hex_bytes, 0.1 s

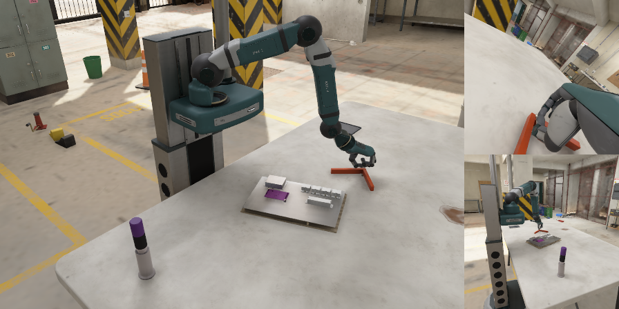R 474 788 1301, 15 98 11, 98 -13 -16, 0, tips 18 39 106, 19 52 107, 7 44 69. Base. Camera 815, -2 48 88, 100 4 0

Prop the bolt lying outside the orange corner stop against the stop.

7FA7F980D800800800FFF800800800800800800800800800800800800
